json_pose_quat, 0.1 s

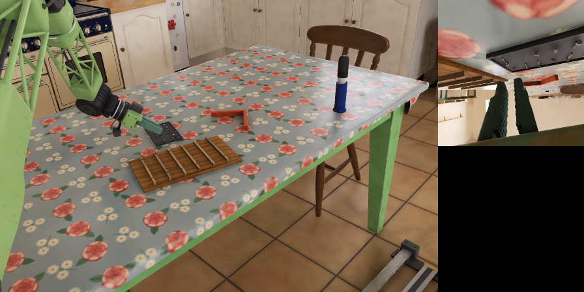R 979 -36 41, 18 -77 -61, 95 30 -11, 12. Base. Camera -150 -360 633, 86 10 -50, 8 -99 -7
{"arm": {"position": [0.979, -0.036, 0.041], "rotation": [0.327, 0.510, 0.737, -0.299], "gripper": 0.012}, "base": [0.000, 0.000, 0.000]}

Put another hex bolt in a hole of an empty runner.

{"arm": {"position": [0.987, -0.035, 0.042], "rotation": [0.348, 0.499, 0.729, -0.314]}}
